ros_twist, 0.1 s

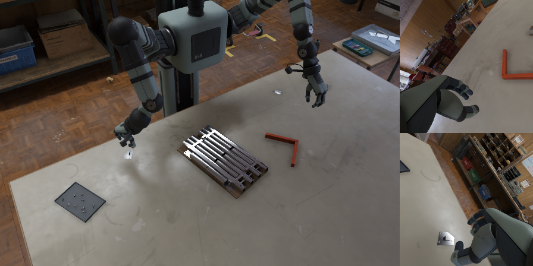R 273 -456 67, 0 0 -100, -95 -32 0, 27, tips 13 13 91, 13 68 92, 5 37 63, -8 34 56. L 537 232 142, -1 0 -100, -100 -1 1, 22, tips 12 -22 104, 19 -56 106, 5 -57 105, -8 -34 55. Base. Camera 1092 -671 939, -58 39 -71, 55 84 1

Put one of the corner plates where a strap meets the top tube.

right_twist: {linear: {x: -0.007, y: 0.005, z: -0.030}, angular: {x: 0.01, y: 0.01, z: 1.01}}
right_gripper: {position: 0.013}
right_thumb: {thumb_x: 0.004, thumb_y: 0.024, thumb_z: 0.000}
right_index: {index_x: 0.005, index_y: -0.032, index_z: 0.003}
right_middle: {middle_x: 0.000, middle_y: 0.000, middle_z: 0.000}
right_ring: {ring_x: 0.000, ring_y: 0.000, ring_z: 0.000}
left_twist: {linear: {x: 0.000, y: 0.000, z: 0.000}, angular: {x: 0.00, y: 0.00, z: 0.00}}
left_gripper: {position: 0.022}
left_thumb: {thumb_x: 0.000, thumb_y: 0.000, thumb_z: 0.000}
left_index: {index_x: 0.000, index_y: 0.000, index_z: 0.000}
left_middle: {middle_x: 0.000, middle_y: 0.000, middle_z: 0.000}
left_ring: {ring_x: 0.000, ring_y: 0.000, ring_z: 0.000}
cmd_vel: {linear: {x: 0.000, y: 0.000}, angular: {z: 0.00}}
